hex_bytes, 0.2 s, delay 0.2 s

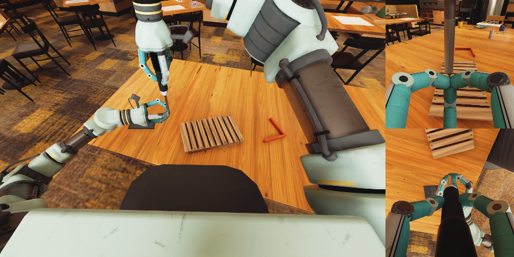R -102 241 379, -3 100 -1, -51 -2 -86, 22, tips 0 -17 146, 20 11 147, -16 8 147. L -97 399 377, 95 10 28, 29 -50 -81, 0, tips 0 8 132, 6 -4 132, -7 -4 132. Base. Camera 598, 0 81 58, 100 0 0

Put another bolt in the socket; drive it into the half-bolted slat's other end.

800800800800800800F2680080080080080080080080080081980B7FC800800800FFF8008008007F07FF7F38188077F2800800800
